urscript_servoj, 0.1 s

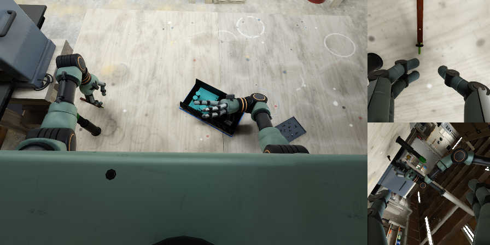R joints 15 6 47 97 -103 -160, 420 -62 195, -13 99 11, -66 -16 73, 126, tips 0 -72 145, 12 71 146, -12 71 146. L joints 22 19 61 18 -85 149, 520 402 82, 0 -1 -100, 93 -37 0, 30, tips 0 24 146, 12 -23 147, -12 -23 147. Torso joints 855. Base. Camera 110 5 830, 36 0 -93, 1 -100 0
servoj([0.2668, 0.1036, 0.8135, 1.6849, -1.8062, -2.7910]) # right
rq_move(0) # right
set_thumb([0.000, -0.072, 0.145]) # right
set_index([0.012, 0.071, 0.146]) # right
set_middle([-0.012, 0.071, 0.146]) # right
servoj([0.3849, 0.3333, 1.0727, 0.3129, -1.4807, 2.6022]) # left
rq_move(195) # left
set_thumb([0.000, 0.024, 0.146]) # left
set_index([0.012, -0.023, 0.147]) # left
set_middle([-0.012, -0.023, 0.147]) # left
set_torso([0.855])
set_base([0.000, 0.000, 0.0000])

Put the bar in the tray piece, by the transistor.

servoj([0.2689, 0.1074, 0.8073, 1.6884, -1.8101, -2.7947]) # right
set_index([0.012, 0.072, 0.146]) # right
servoj([0.3822, 0.3295, 1.0812, 0.3068, -1.4855, 2.6068]) # left
set_base([0.000, 0.032, -0.0004])
